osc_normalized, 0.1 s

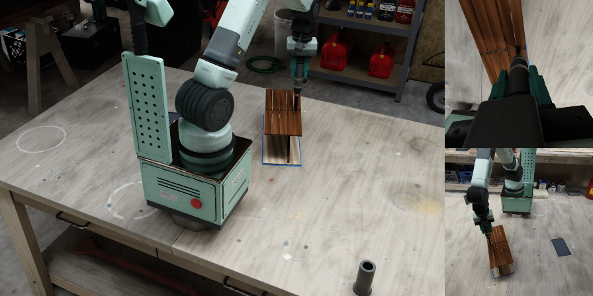R 487 -127 271, 0 0 -100, 38 -92 0, 31. Camera -927 -554 1003, 72 37 -58, 45 -89 -1

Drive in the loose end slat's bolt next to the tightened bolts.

[-0.001, -0.001, -0.004, 0.000, 0.000, 0.000, 0.55]
